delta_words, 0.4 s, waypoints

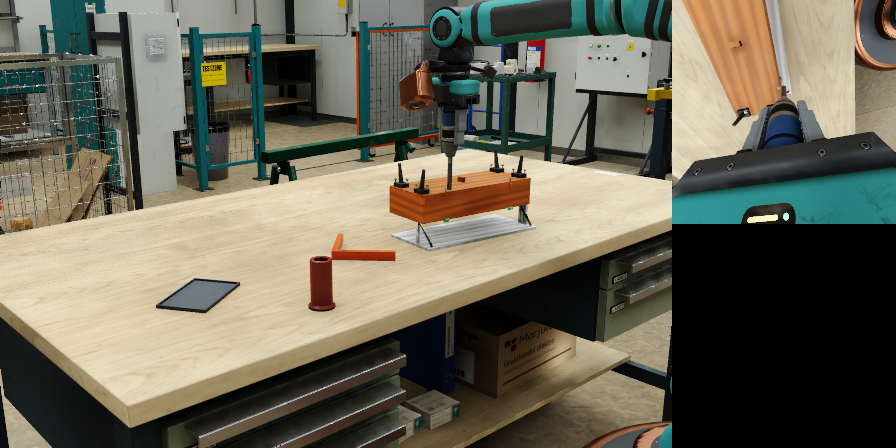R 238 269 1656, -2 100 0, 56 1 -83, 37. Camera 505, 0 26 96, 100 2 0

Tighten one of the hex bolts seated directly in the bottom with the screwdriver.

R left 2 away 3 tipaway 0 close 10
